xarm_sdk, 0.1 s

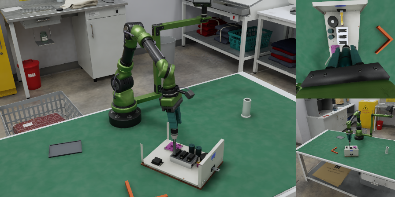R 451 30 207, 14 9 -99, 58 -81 1, 31. Camera 1417 -569 905, -79 40 -46, 47 88 -4
arm.set_servo_cartesian([451.2, 29.6, 206.9, 179.5, -9.4, 35.8])
arm.set_gripper_position(285)

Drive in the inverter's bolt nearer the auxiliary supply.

arm.set_servo_cartesian([451.7, 29.5, 201.2, 179.2, -9.2, 35.9])
arm.set_gripper_position(1)
